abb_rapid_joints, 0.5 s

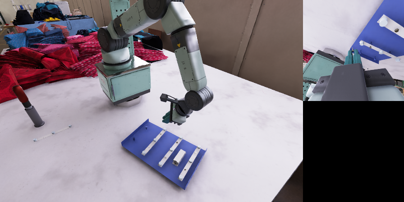R joints -12 59 -4 94 0 64 -45, 379 20 86, -58 -14 -80, 68 -62 -38, 6. Camera 772 -308 553, -69 44 -58, 56 83 -3
MoveAbsJ [-11.8,59.2,-3.9,93.6,0.5,64.0,-45.3], vmax, fine, tool0;
g_MoveTo 6.2;

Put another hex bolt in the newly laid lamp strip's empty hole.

MoveAbsJ [-8.7,79.9,-17.0,61.0,-1.9,96.6,-26.9], vmax, fine, tool0;
g_MoveTo 3.6;
